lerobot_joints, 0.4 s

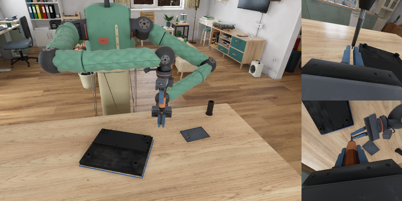R joints 87 5 -84 83 -93 95 14, 762 228 294, -1 -1 -100, -90 43 0, 31. L joints 39 60 -69 122 -26 -44 90, 752 232 134, 95 -25 -18, -26 -97 0, 10. Torso joints 703. Base. Camera 1530 20 758, -84 17 -51, 19 98 1
{"right_j1.pos": 87.2, "right_j2.pos": 5.1, "right_j3.pos": -84.5, "right_j4.pos": 83.3, "right_j5.pos": -93.3, "right_j6.pos": 95.1, "right_j7.pos": 13.7, "right_grip.pos": 29, "left_j1.pos": 39.1, "left_j2.pos": 59.6, "left_j3.pos": -69.2, "left_j4.pos": 122.0, "left_j5.pos": -26.5, "left_j6.pos": -44.5, "left_j7.pos": 90.3, "left_grip.pos": 9, "t1.pos": 703.2, "forward.pos": 0.0, "left.pos": 0.0, "turn_left.pos": 0.0}

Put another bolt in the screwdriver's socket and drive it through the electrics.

{"right_j1.pos": 87.4, "right_j2.pos": 5.1, "right_j3.pos": -84.3, "right_j4.pos": 83.3, "right_j5.pos": -93.2, "right_j6.pos": 95.2, "right_j7.pos": 13.7, "right_grip.pos": 0, "left_j1.pos": 38.9, "left_j2.pos": 59.8, "left_j3.pos": -69.1, "left_j4.pos": 122.3, "left_j5.pos": -26.6, "left_j6.pos": -44.6, "left_j7.pos": 90.3, "left_grip.pos": 8, "t1.pos": 703.3, "forward.pos": 0.0, "left.pos": 0.1, "turn_left.pos": 0.0}
